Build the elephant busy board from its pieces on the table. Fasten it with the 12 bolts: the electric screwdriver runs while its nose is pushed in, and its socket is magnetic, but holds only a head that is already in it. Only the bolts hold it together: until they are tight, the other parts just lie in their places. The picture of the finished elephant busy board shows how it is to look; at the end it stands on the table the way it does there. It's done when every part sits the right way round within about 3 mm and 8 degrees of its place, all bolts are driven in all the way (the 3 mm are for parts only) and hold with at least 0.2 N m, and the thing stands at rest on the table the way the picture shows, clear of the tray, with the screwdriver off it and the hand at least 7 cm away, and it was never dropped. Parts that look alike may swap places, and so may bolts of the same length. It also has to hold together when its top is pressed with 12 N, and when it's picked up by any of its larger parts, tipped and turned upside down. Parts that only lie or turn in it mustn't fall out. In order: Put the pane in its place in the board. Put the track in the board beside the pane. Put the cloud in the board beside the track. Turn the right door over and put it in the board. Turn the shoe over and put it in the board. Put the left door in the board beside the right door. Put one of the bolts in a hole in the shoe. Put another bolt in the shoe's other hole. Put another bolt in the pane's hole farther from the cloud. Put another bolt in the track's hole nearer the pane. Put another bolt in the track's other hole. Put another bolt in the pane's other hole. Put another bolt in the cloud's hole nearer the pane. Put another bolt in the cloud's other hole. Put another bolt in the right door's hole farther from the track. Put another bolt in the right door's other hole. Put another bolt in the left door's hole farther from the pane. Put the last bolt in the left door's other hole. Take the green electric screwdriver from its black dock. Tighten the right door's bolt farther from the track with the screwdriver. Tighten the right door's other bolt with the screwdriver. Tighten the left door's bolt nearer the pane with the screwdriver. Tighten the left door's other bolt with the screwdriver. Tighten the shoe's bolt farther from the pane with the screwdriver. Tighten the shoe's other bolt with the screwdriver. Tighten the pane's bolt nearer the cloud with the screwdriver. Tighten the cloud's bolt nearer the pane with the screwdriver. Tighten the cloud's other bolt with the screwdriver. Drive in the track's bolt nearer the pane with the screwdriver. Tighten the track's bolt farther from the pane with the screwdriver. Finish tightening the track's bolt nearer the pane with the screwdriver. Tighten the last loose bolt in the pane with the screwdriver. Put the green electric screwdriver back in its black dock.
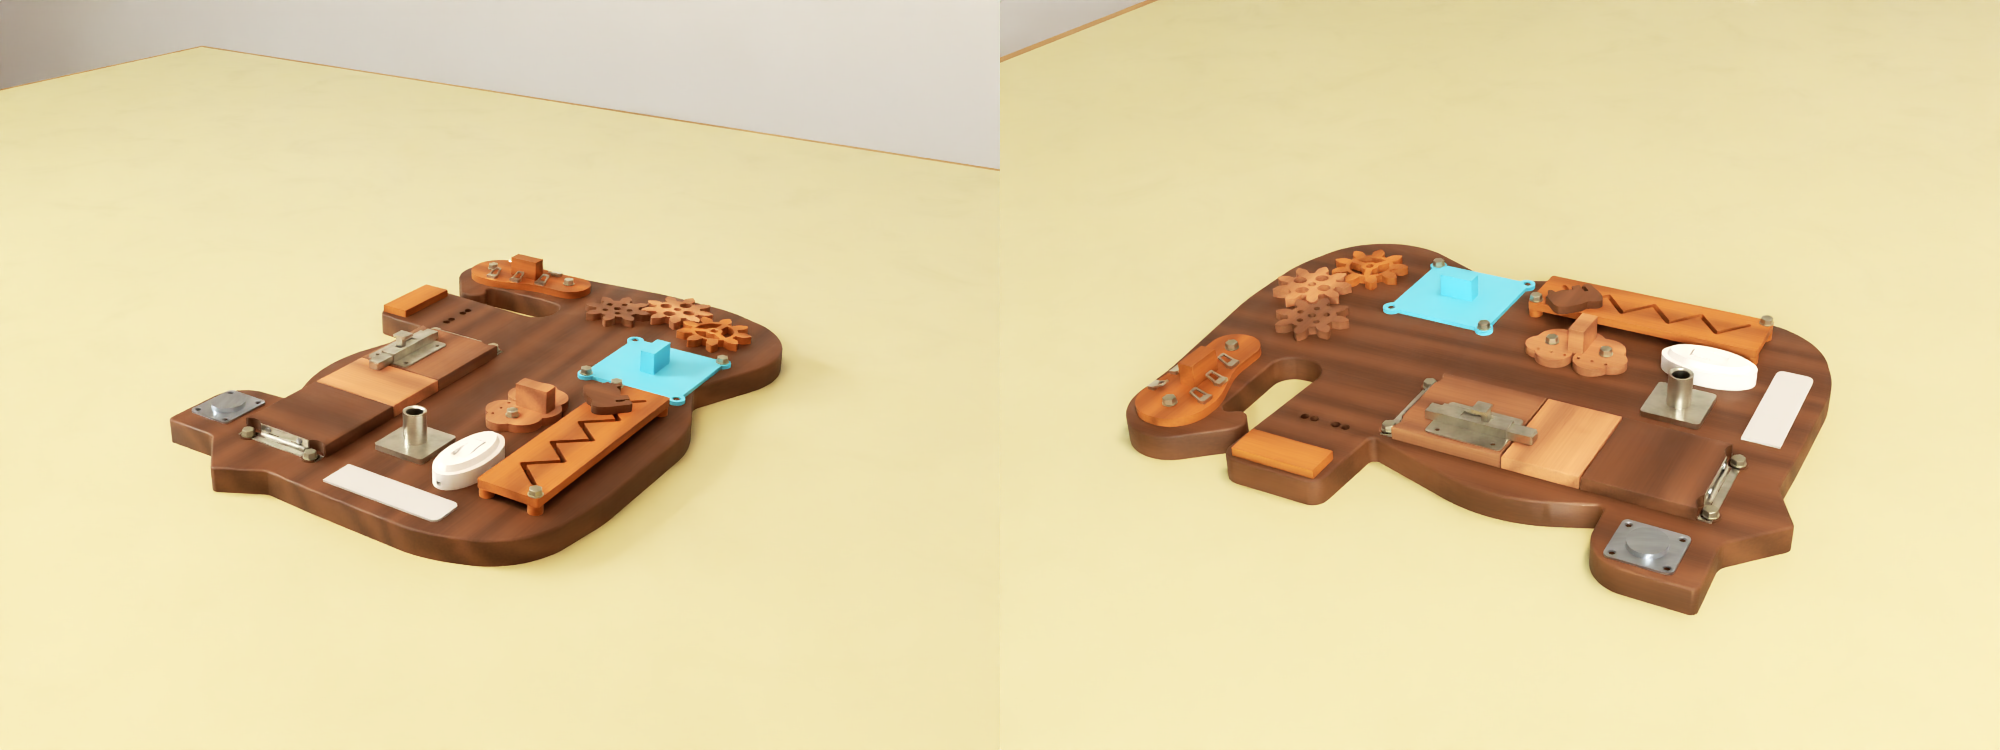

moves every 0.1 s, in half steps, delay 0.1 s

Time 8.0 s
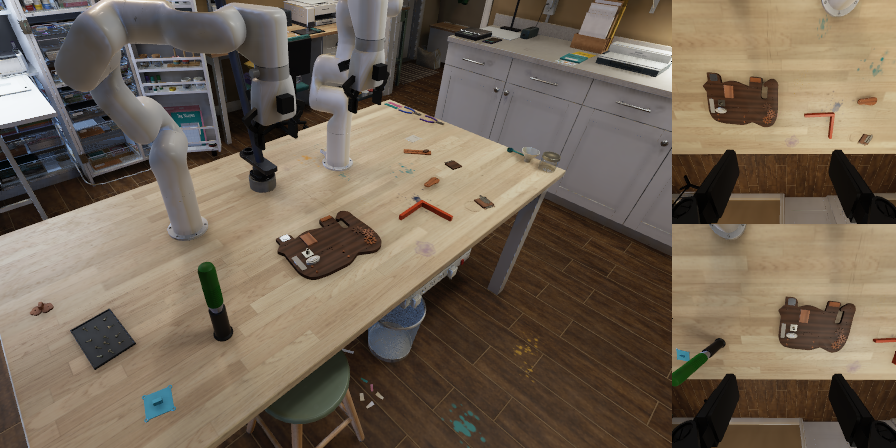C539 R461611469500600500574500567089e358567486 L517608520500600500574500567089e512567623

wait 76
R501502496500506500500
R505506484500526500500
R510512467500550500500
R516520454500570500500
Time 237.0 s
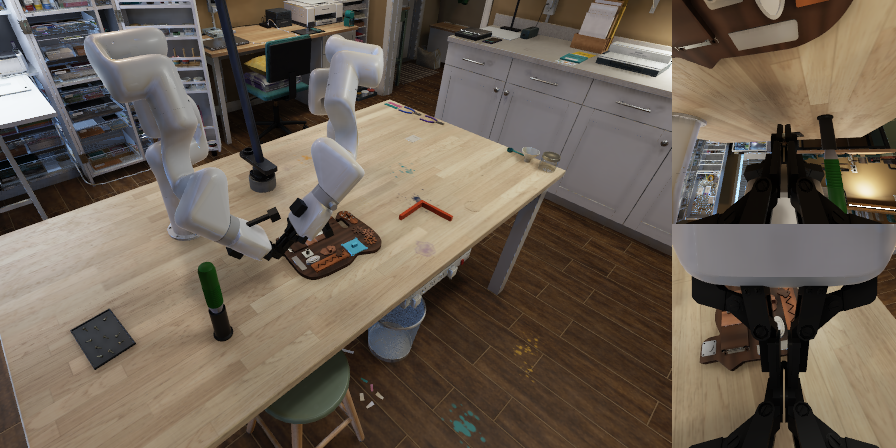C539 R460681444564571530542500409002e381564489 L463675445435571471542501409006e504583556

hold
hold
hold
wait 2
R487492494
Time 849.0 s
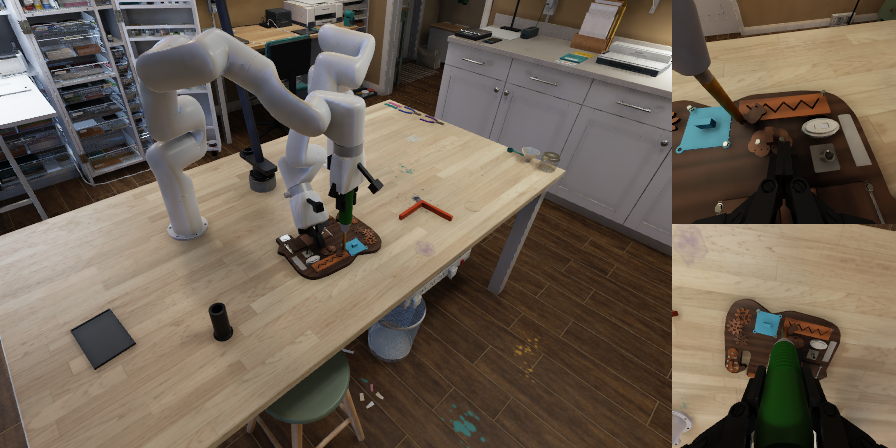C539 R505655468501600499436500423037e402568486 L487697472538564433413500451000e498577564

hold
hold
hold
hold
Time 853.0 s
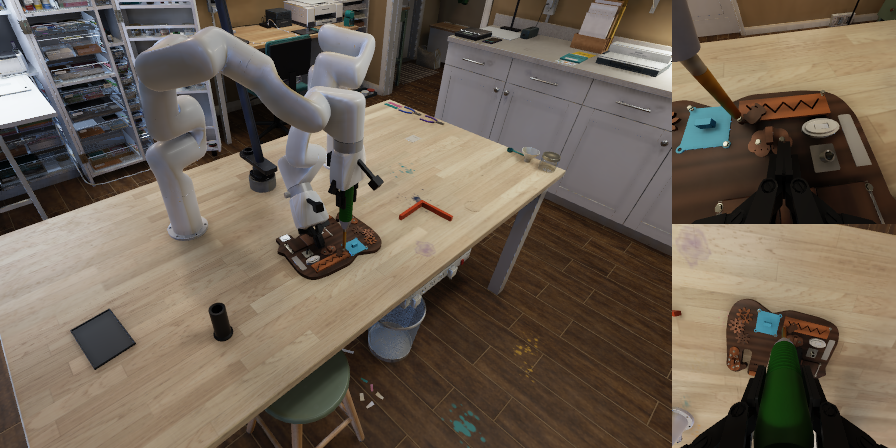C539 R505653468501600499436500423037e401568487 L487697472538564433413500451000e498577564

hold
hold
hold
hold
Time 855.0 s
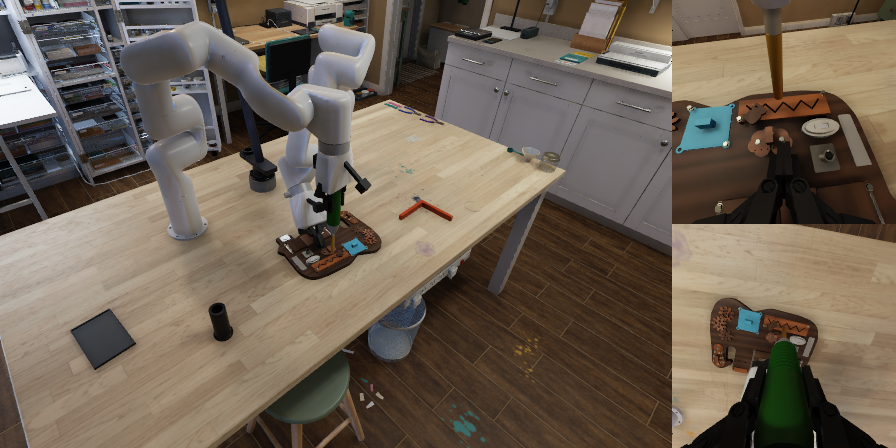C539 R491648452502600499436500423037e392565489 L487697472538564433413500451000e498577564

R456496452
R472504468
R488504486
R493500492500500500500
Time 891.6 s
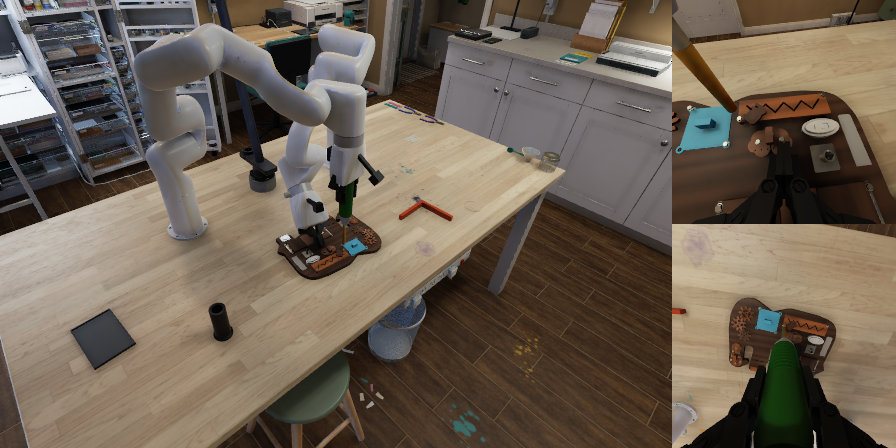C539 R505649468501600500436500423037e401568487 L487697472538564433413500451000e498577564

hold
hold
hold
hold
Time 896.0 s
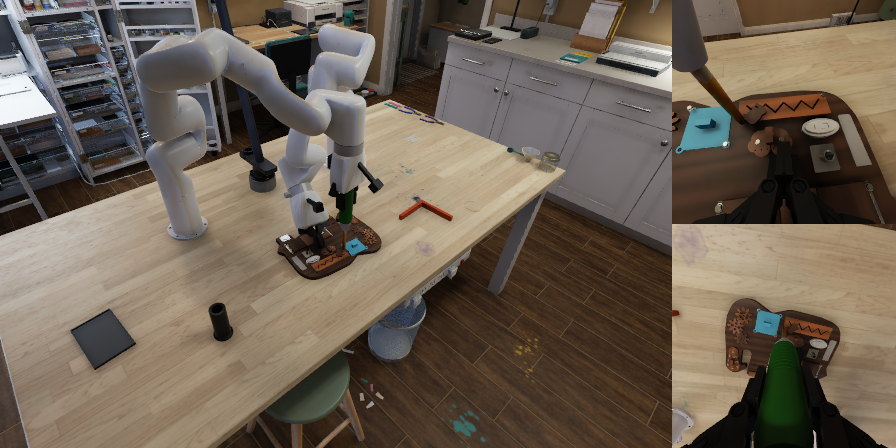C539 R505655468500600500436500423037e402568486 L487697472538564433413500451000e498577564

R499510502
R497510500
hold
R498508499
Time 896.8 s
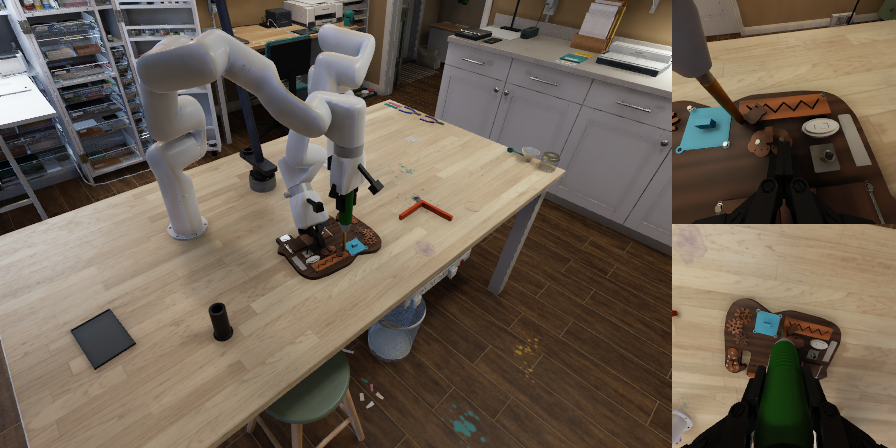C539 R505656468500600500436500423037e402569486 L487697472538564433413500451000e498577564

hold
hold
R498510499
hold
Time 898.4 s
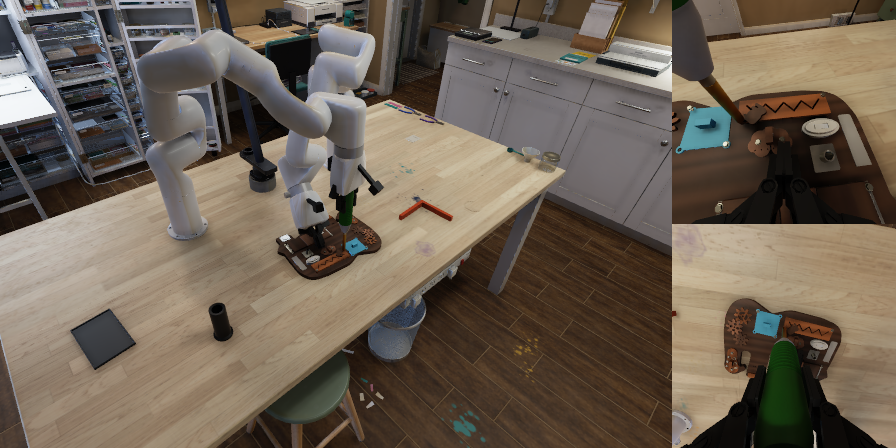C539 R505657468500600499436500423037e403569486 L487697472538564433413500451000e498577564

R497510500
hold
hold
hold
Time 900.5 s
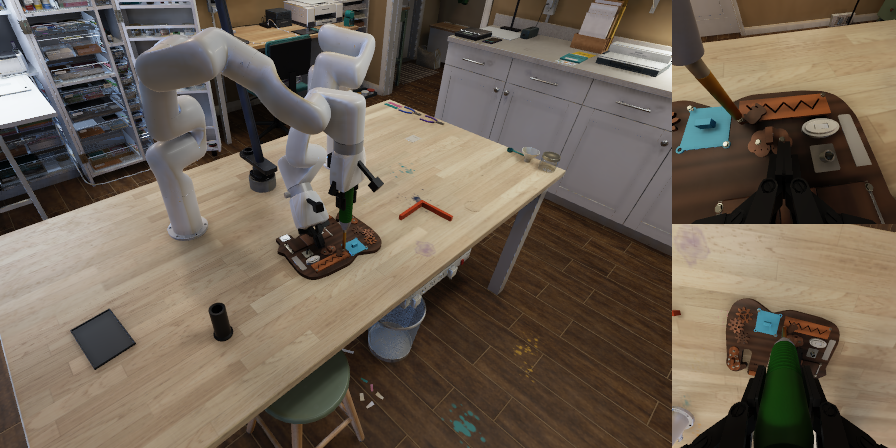C539 R505654468500600500436500423037e402568486 L487697472538564433413500451000e498577564

hold
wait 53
R510486503
R527472508
R554470515
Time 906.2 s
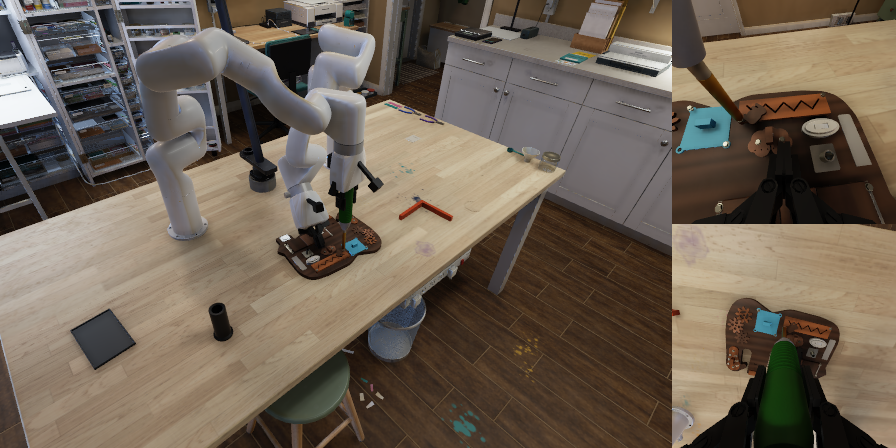C539 R506653468500600500436500423037e403569486 L487697472538564433413500451000e498577564

R577482522
R571500520
R552502515
R526502505
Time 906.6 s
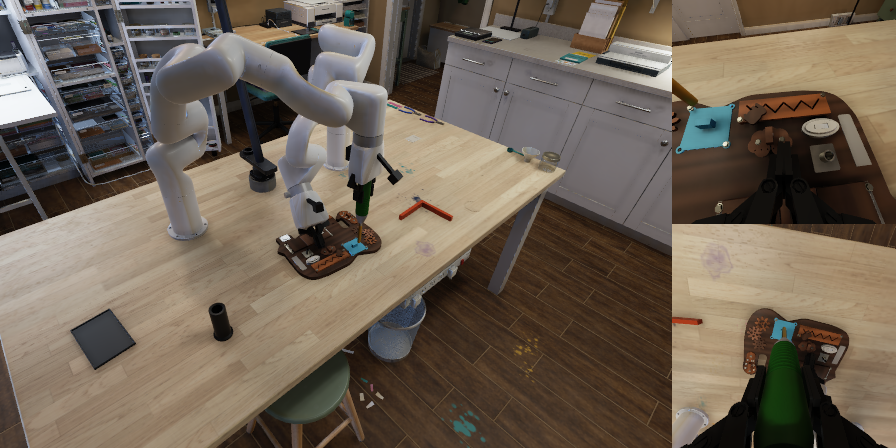C539 R520650472500600500436500423037e414575483 L487697472538564433413500451000e498577564

R513502503
R506500502
R503500502
R503498500
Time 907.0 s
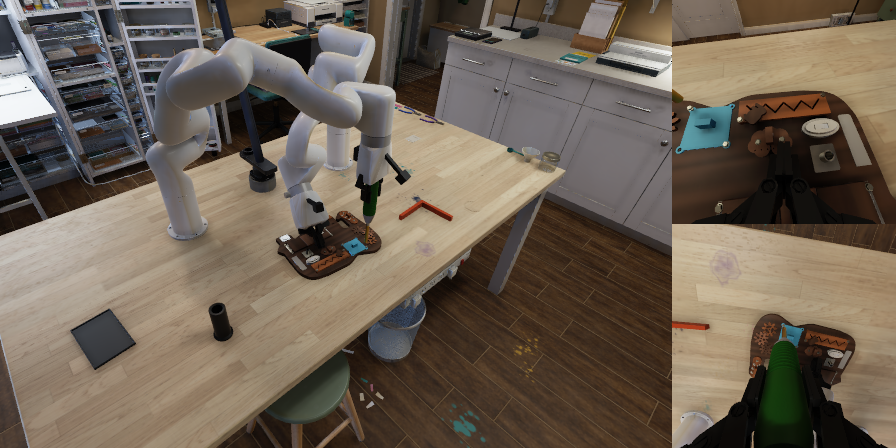C539 R522651473500600500436500423037e416576482 L487697472538564433413500451000e498577564

R502498501
hold
hold
hold
hold
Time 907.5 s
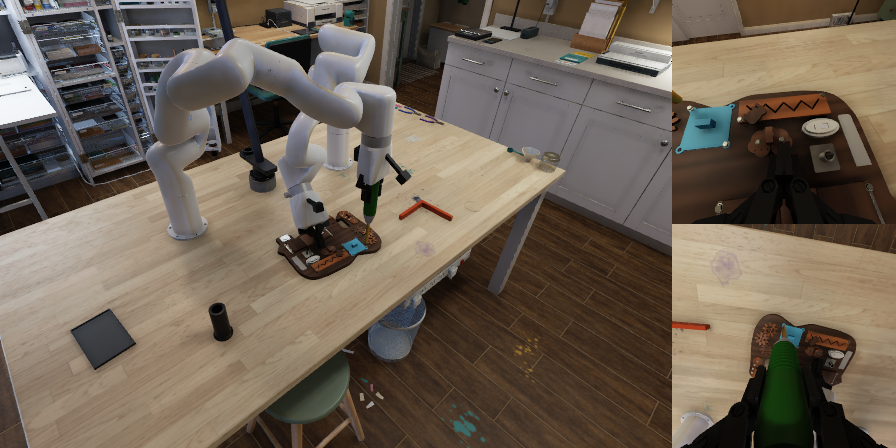C539 R522651473500600500436500423037e416576482 L487697472538564433413500451000e498577564

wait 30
R502506501
R503520500
R502528501
R500518500
hold
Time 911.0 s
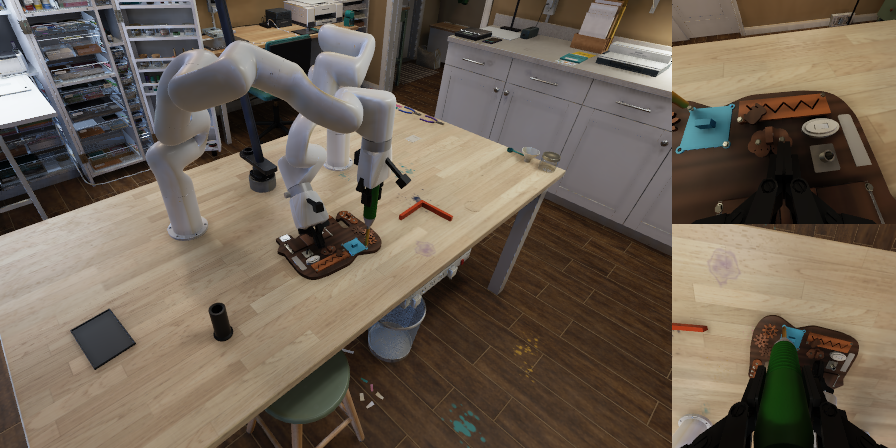C539 R523655473500600500436500423037e417576482 L487697472538564433413500451000e498577564

R500498500
hold
hold
hold
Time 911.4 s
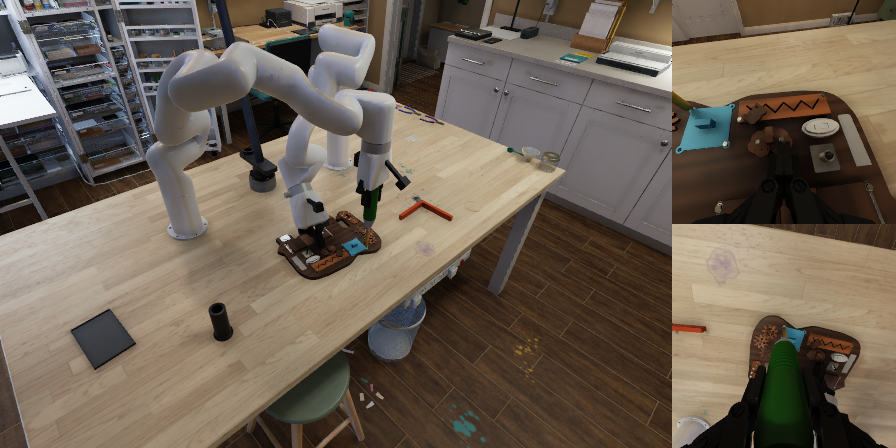C539 R523656473500600500436500423037e417576482 L487697472538564433413500451000e498577564

R500502500
R500506500
R500508500
R500510500
R500512500
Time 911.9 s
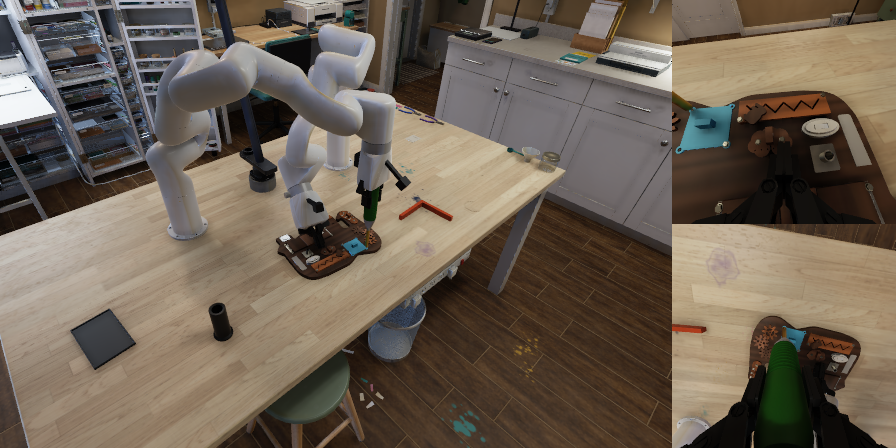C539 R523656473500600499436500423037e417577482 L487697472538564433413500451000e498577564

hold
hold
R497510500
hold
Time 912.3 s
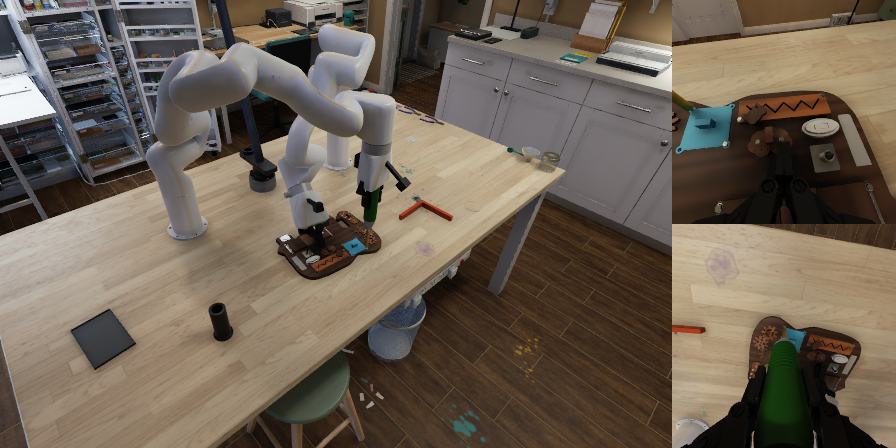C539 R523657473501600499436500423037e417577482 L487697472538564433413500451000e498577564

hold
R500510500
hold
R497510500
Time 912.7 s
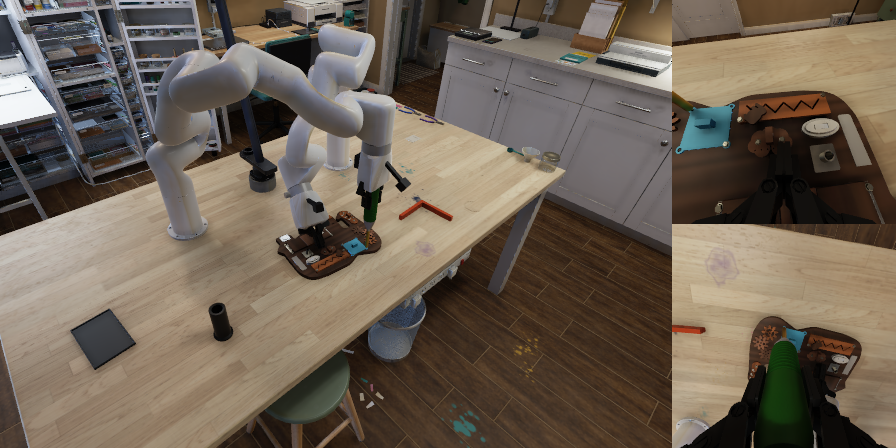C539 R523657473500600499436500423037e418577482 L487697472538564433413500451000e498577564

R497510500
hold
R498512499
hold
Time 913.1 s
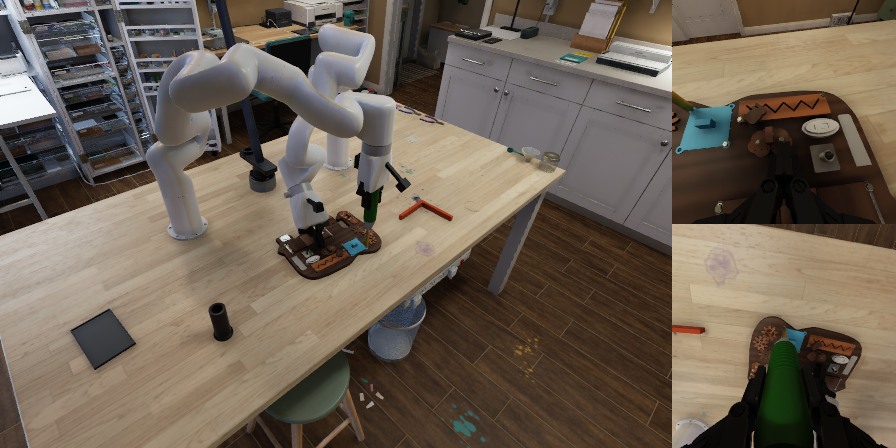C539 R523657473500600499436500423037e417577482 L487697472538564433413500451000e498577564

hold
hold
hold
R497512500
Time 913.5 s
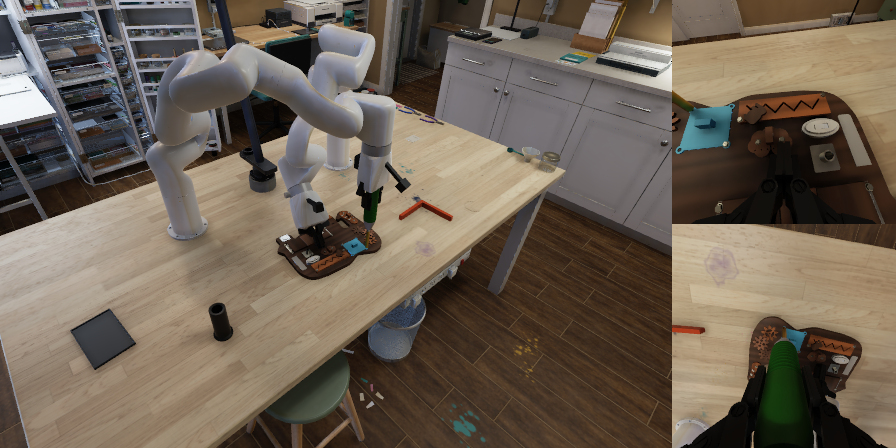C539 R523657473500600500436500423037e417577482 L487697472538564433413500451000e498577564

hold
hold
hold
hold
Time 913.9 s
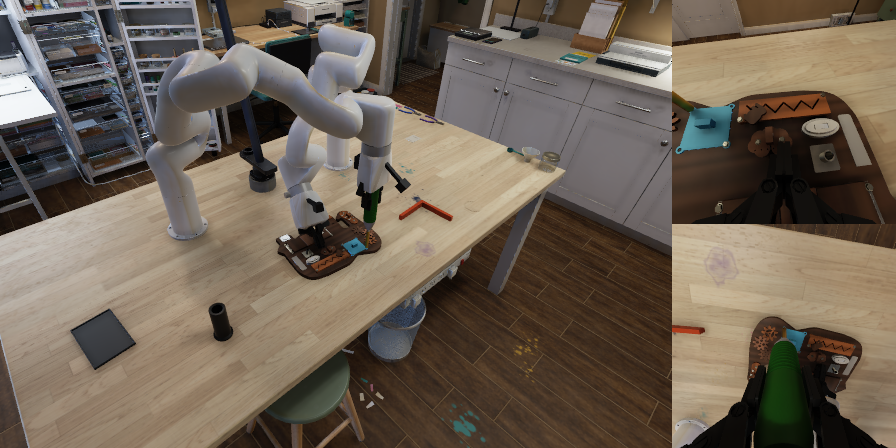C539 R523657473501600499436500423037e417577482 L487697472538564433413500451000e498577564

hold
R499512502
hold
hold
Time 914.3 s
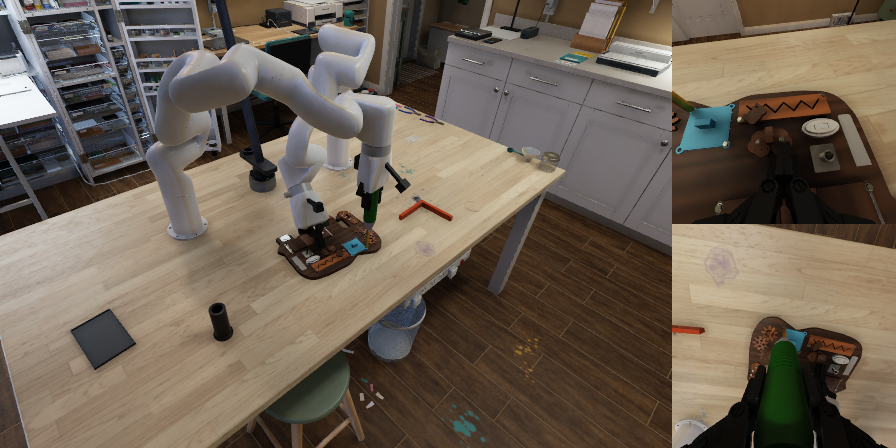C539 R523658473500600499436500423037e418577482 L487697472538564433413500451000e498577564

hold
R498512499
hold
hold
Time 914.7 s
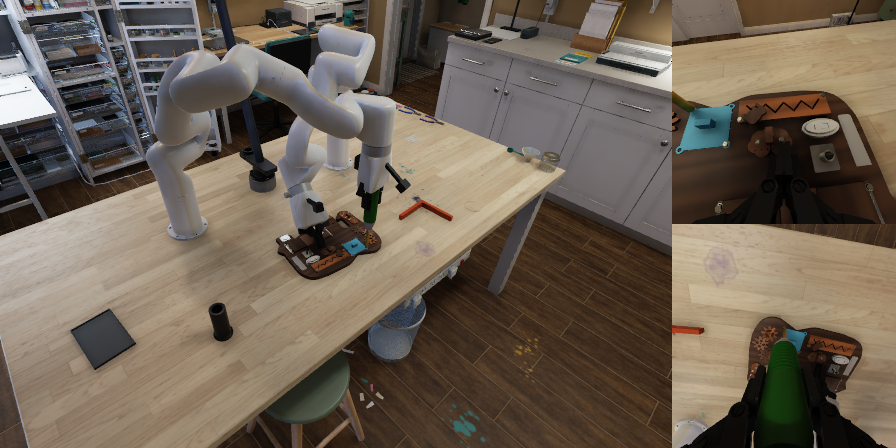C539 R523658473500600499436500423037e418577482 L487697472538564433413500451000e498577564

R497510500
hold
hold
hold
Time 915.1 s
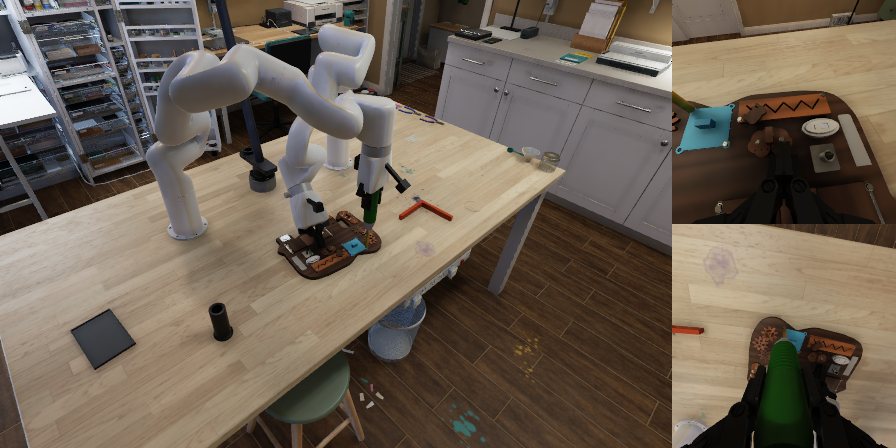C539 R523658473500600499436500423037e418577482 L487697472538564433413500451000e498577564

R497512500
hold
hold
hold
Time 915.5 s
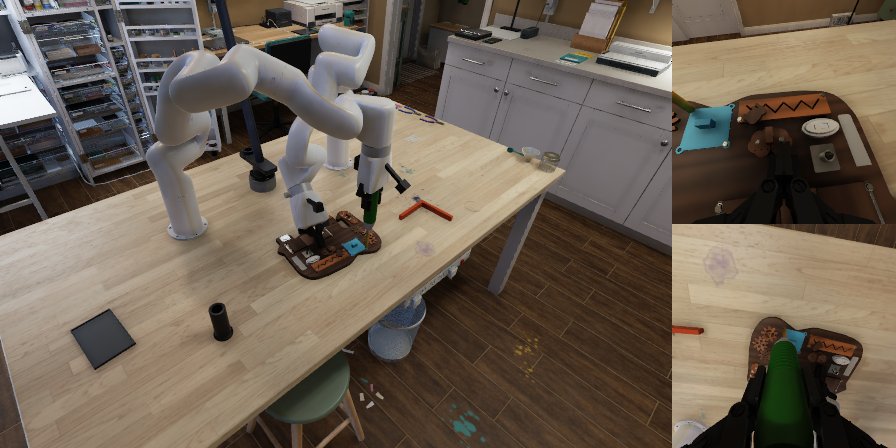C539 R523658473500600499436500423037e418577482 L487697472538564433413500451000e498577564

hold
R498512499
hold
hold
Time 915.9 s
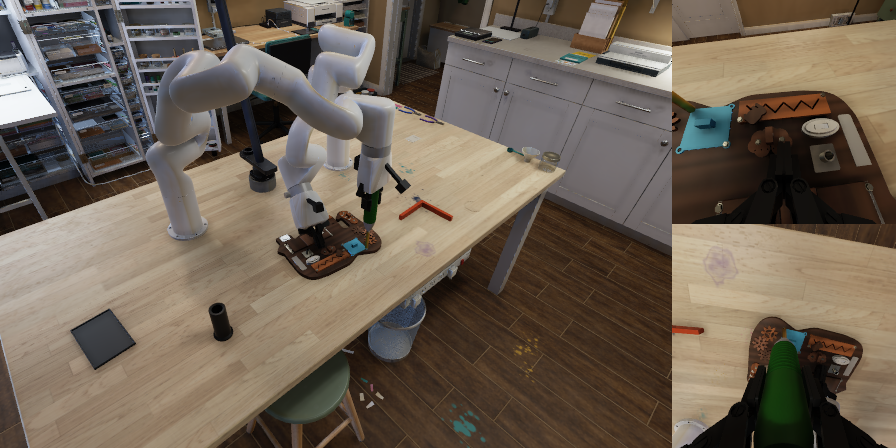C539 R523658473500600500436500423037e418577482 L487697472538564433413500451000e498577564

hold
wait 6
Re501496518
R497510500
R499504502
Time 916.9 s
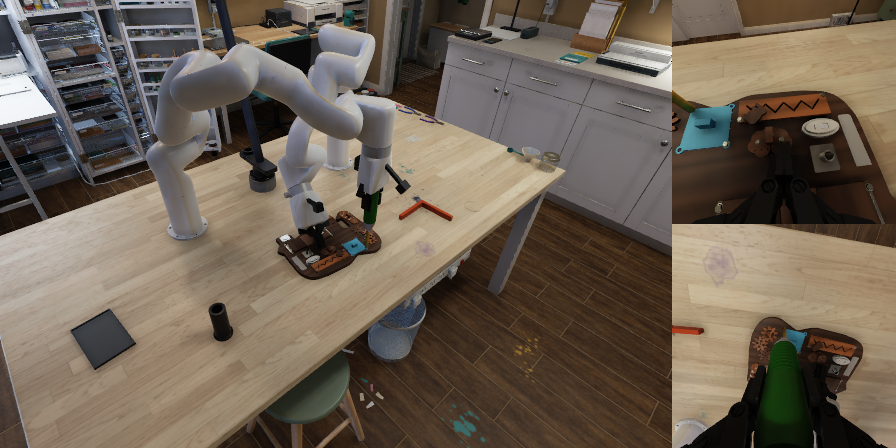C539 R523658473500600499436500423037e418577484 L487697472538564433413500451000e498577564

R499498502
R497490500
R497488500
R500488500
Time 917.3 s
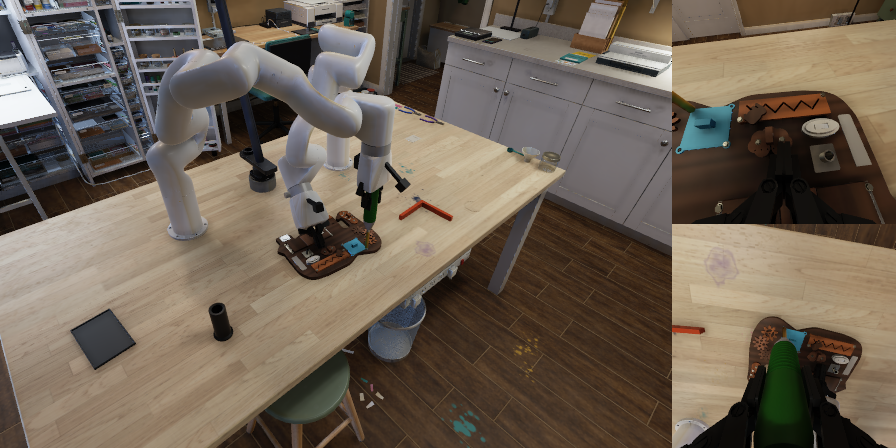C539 R523657473501600499436500423037e417576484 L487697472538564433413500451000e498577564

hold
R500490500
hold
hold
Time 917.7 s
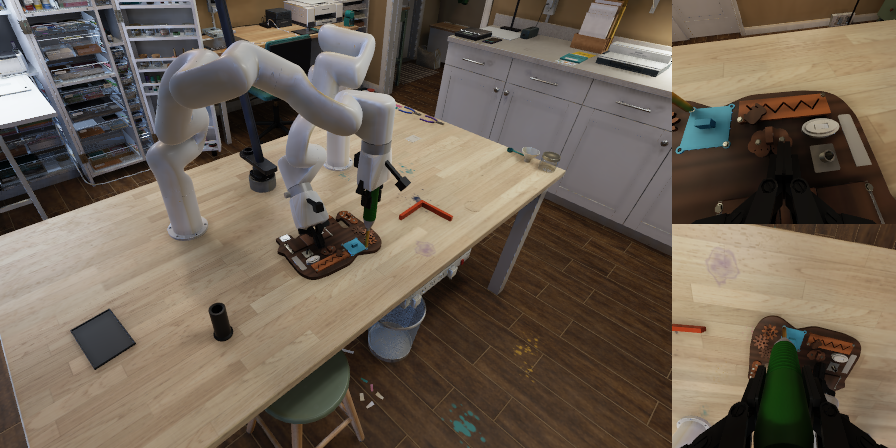C539 R522656473500600500436500423037e417576484 L487697472538564433413500451000e498577564

hold
hold
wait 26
R502488501
R502474501
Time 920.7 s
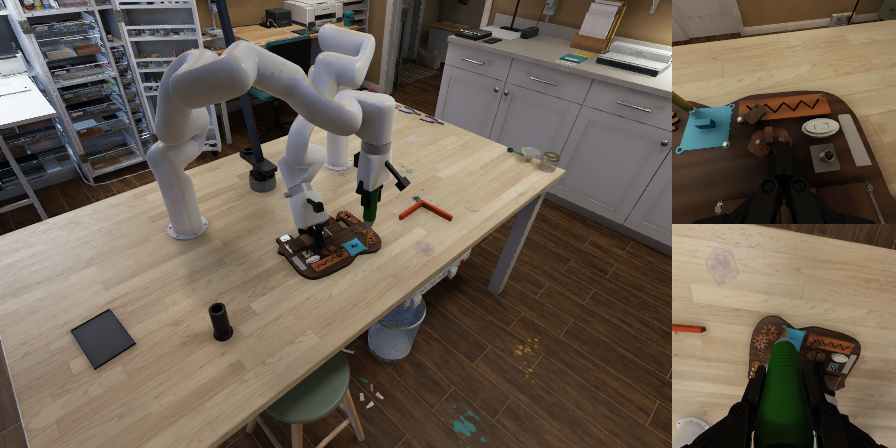C539 R522656473500600500436500423037e417576484 L487697472538564433413500451000e498577564

R502470501
hold
hold
hold
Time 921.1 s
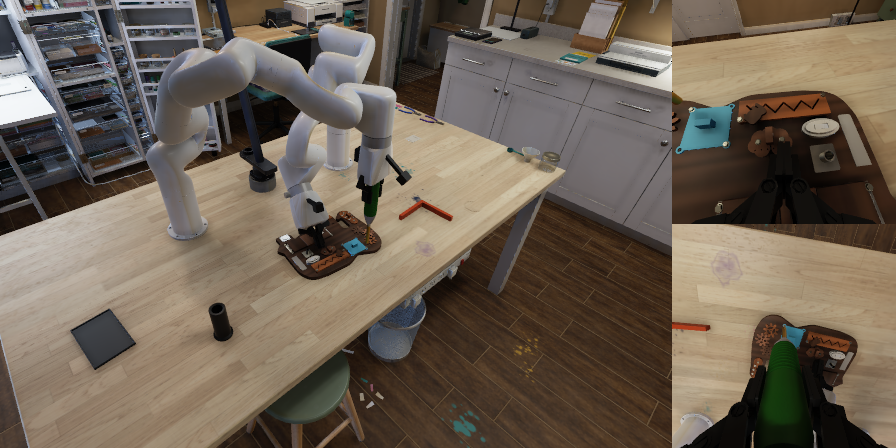C539 R523652473500600500436500423037e417576484 L487697472538564433413500451000e498577564

hold
R500496500
hold
hold
hold
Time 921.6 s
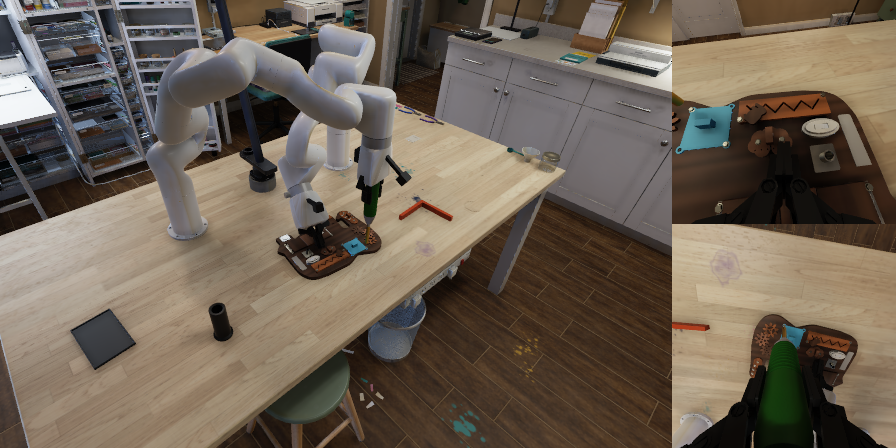C539 R523652473500600500436500423037e417576485 L487697472538564433413500451000e498577564

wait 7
L500522500502500501514
hold
R497496498
R481492482500496500500 L500514500
R459486465500494500500 L511506506504498501496
R438480443500492500500 L512484507
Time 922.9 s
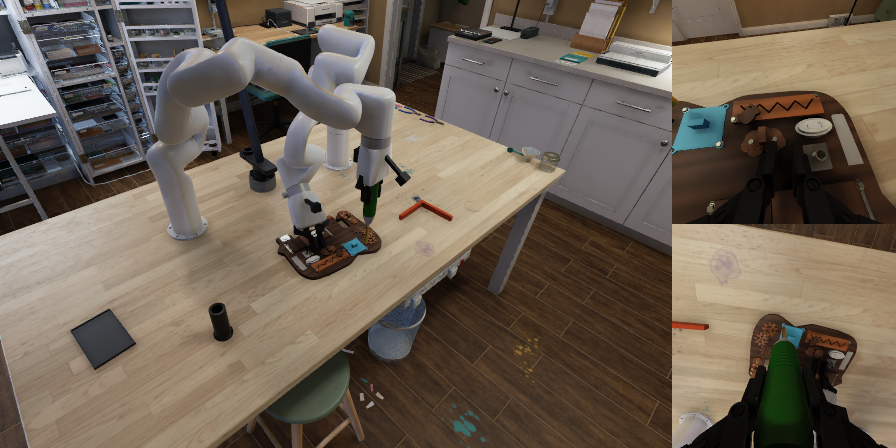C539 R519651470501600499438500422037e413574485 L486697471537564433413500451020e498577564

R426478436500490500500 L508462506
R417476431500488500500 L499434507
R417476431500488500500 L497428520500502500520
R417480431500488500500 L499424540
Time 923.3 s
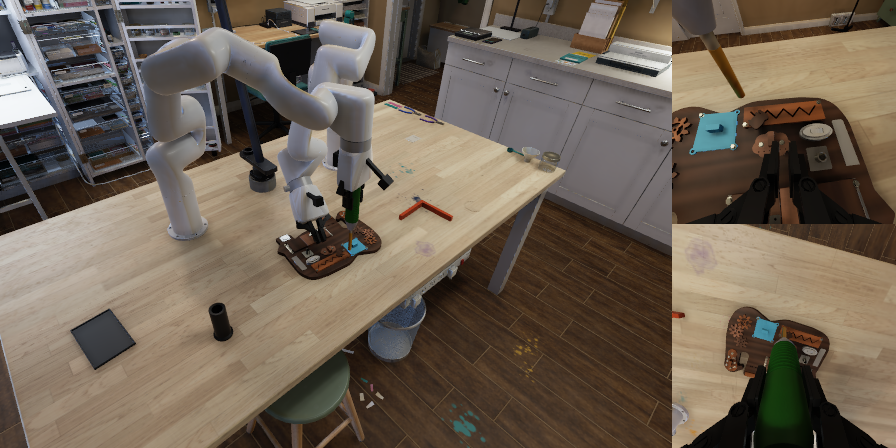C539 R505648458501600500443500418037e400568486 L487688473537565434413500451005e498571573

R416480429500488503500 L497420556500500500540
R416480429500488503500 L496420560500500500540
R418476430500488500500 L501424554500500500537
R416476429500488500500 L501436544
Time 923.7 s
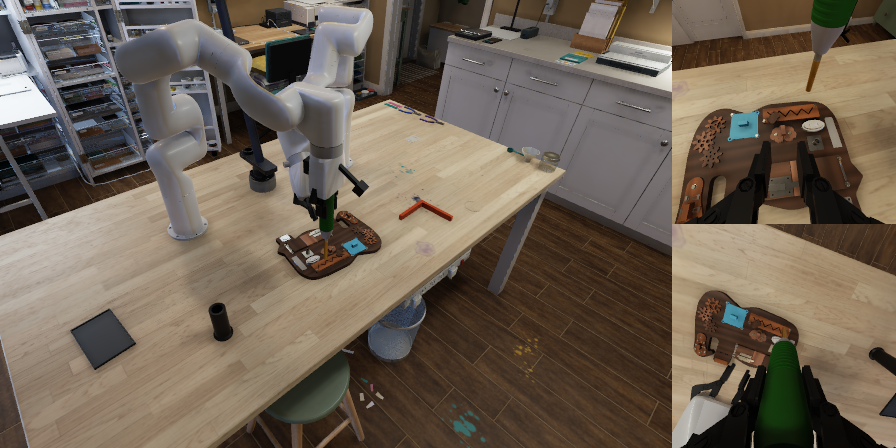C539 R488644444500600499451500413037e390565489 L486672484537565433413500451037e497565595

R415476427500488500500 L500452533
R415480433502488501500 L499476517
R414480432500490500500
R414478432500490500500
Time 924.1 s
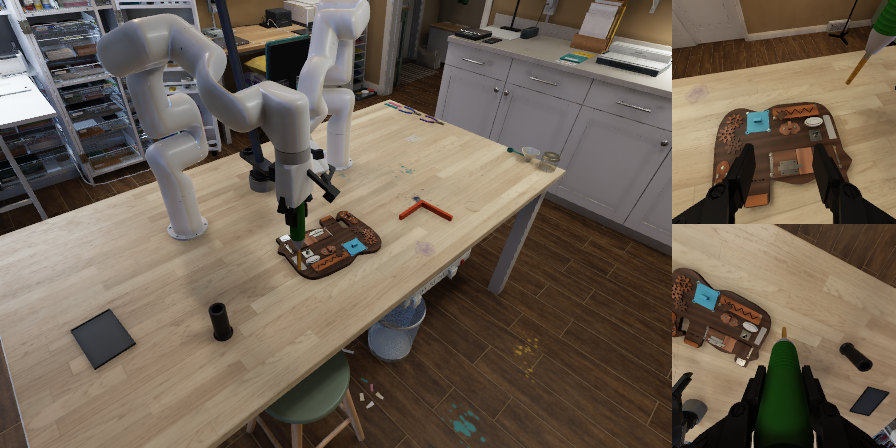C539 R468640427501600500459500409037e383564492 L486664489537565433413500451060e496564605

R414476435500488500500
R418478435499488502500
R418480430499488502500 L500500500
R422480431500488500500
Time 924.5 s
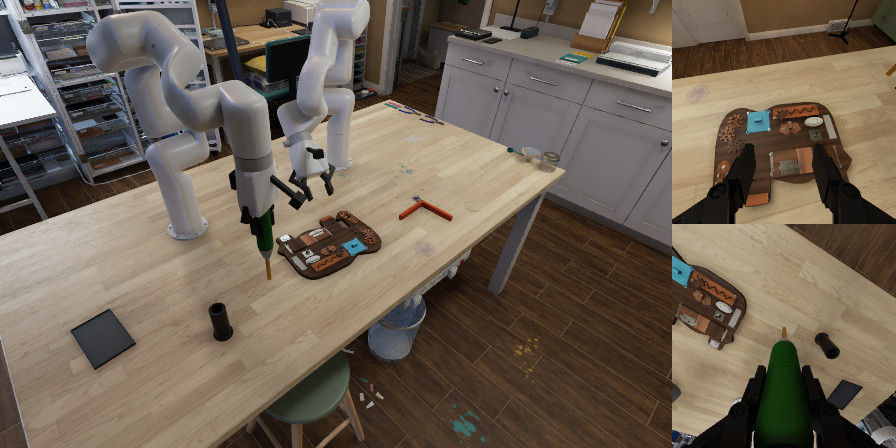C539 R451636414501600500467500405037e379564493 L486664489537565433413500451060e496564605

R418480430500488500500
R417478431500488500500
R424480438500490500500
R443494453500492500500
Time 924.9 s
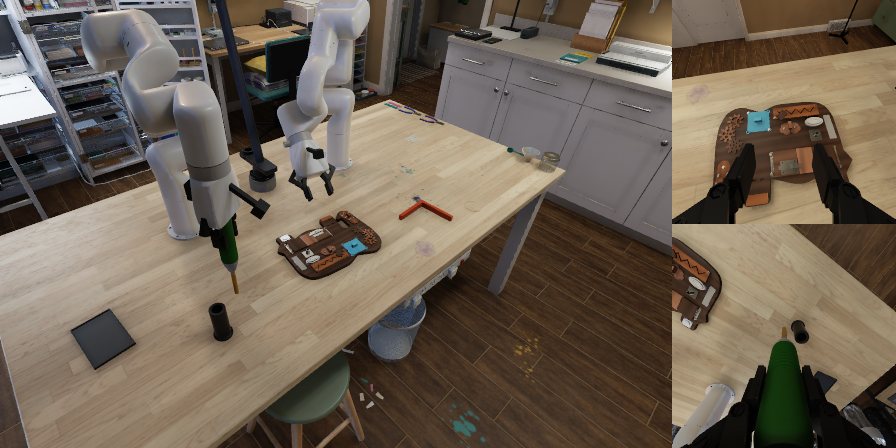C539 R436632401501600500475500403037e378564491 L486664489537565433413500451060e496564605

R462508467
R486510486
R497504495
hold
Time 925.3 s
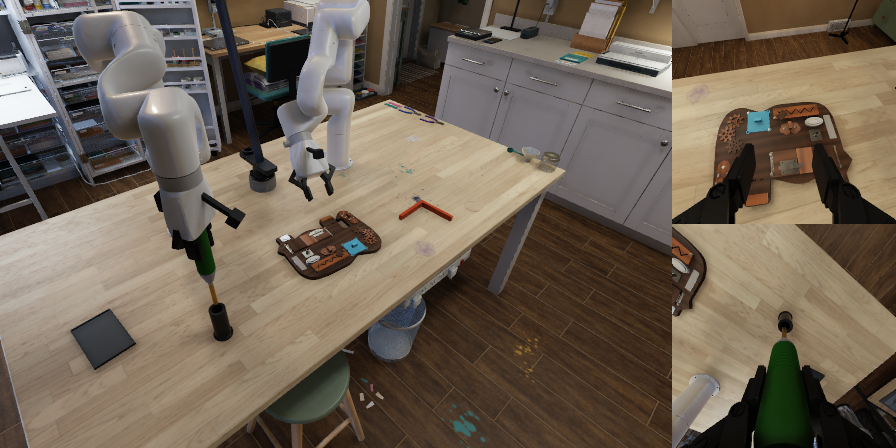C539 R429633395501600500477501403037e379564490 L486664489537565433413500451060e496564605

hold
R500498500500498500500
hold
R500498500
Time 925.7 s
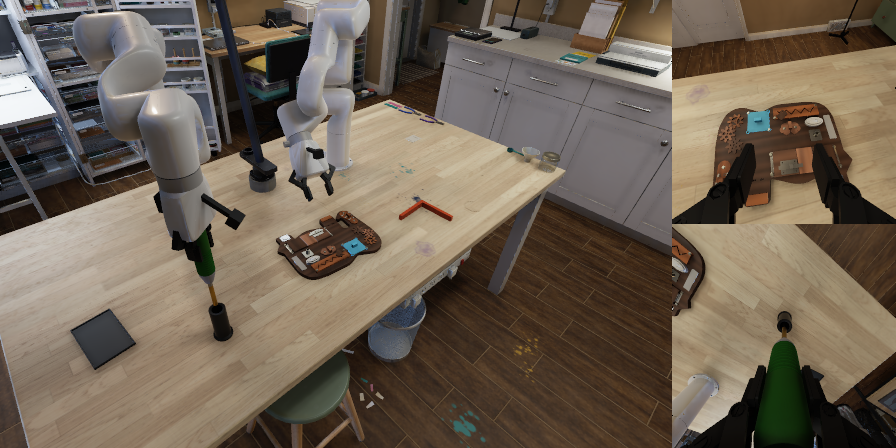C539 R429634395501600500478500402037e379564490 L486664489537565433413500451060e496564605

R502514501
R502534501
R500550503
R498552499
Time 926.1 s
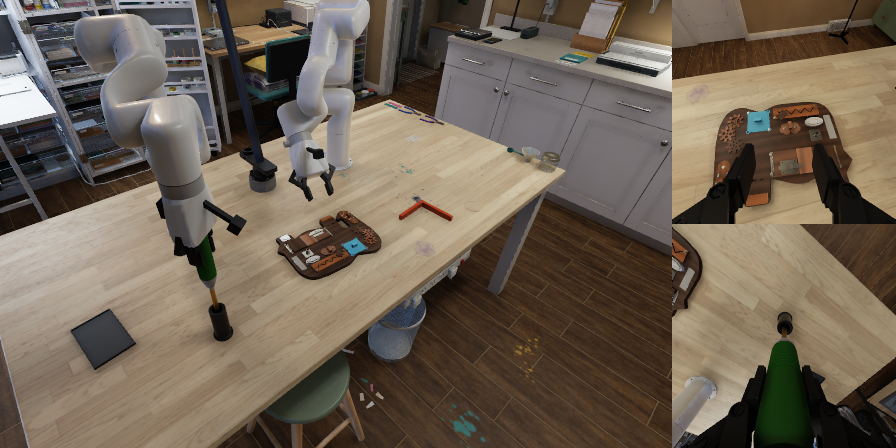C539 R429640396501600500478501402037e379564489 L486664489537565433413500451060e496564605

R497556498
R497560498
R500552500
R500542500
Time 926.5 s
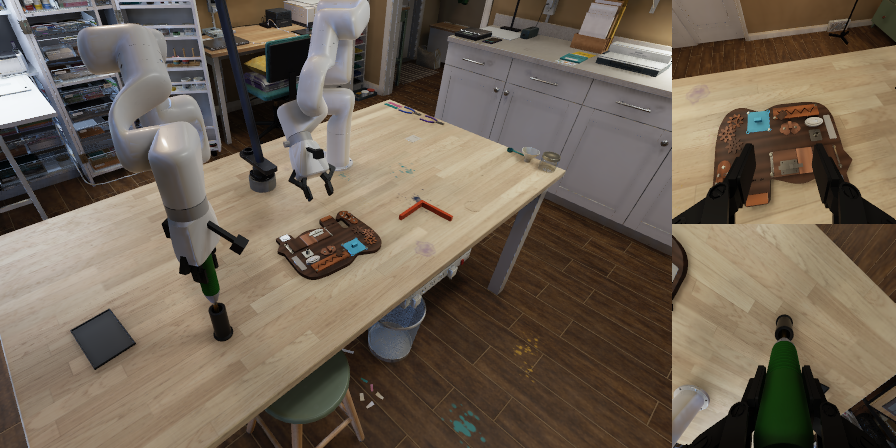C539 R429653395501600500478501402037e381564487 L486664489537565433413500451060e496564605

R500530500
R500522500
R500516500
R500510500
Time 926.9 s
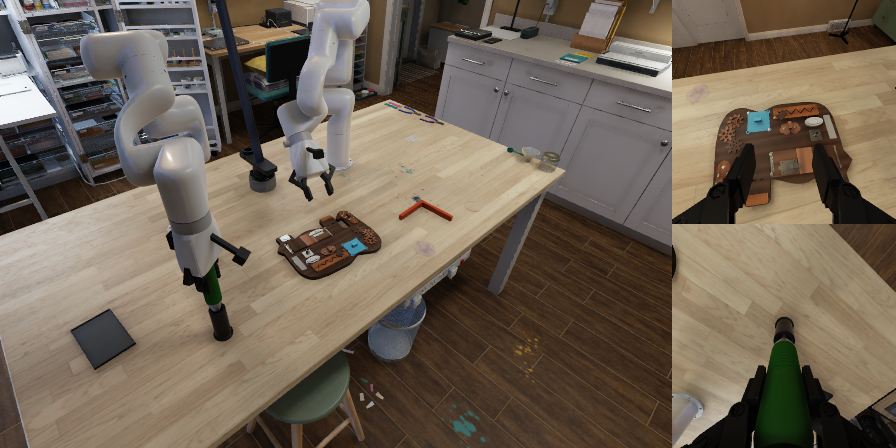C539 R429658395501600500478500402037e382564486 L486664489537565433413500451060e496564605

R500508500
R500504500
hold
R498500499
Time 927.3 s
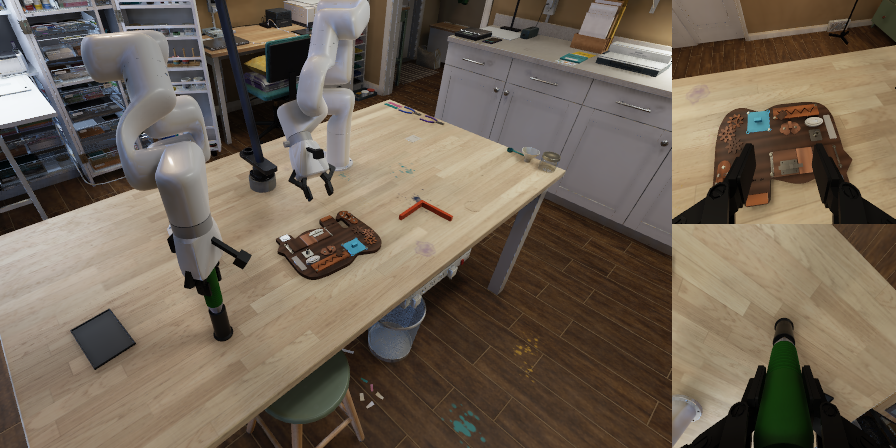C539 R429659395501600500478500402037e382564486 L486664489537565433413500451060e496564605

hold
hold
hold
hold
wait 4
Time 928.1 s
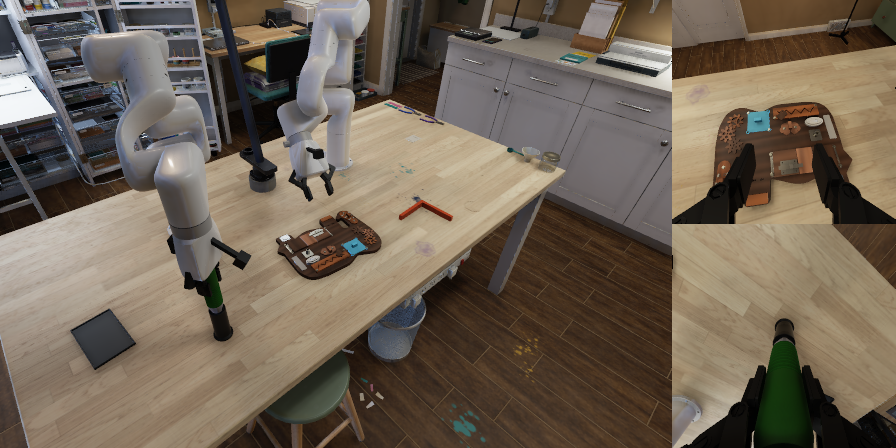C539 R429659395502600500478501402037e382564485 L486664489537565433413500451060e496564605

R500500500499500502525
hold
hold
hold
hold
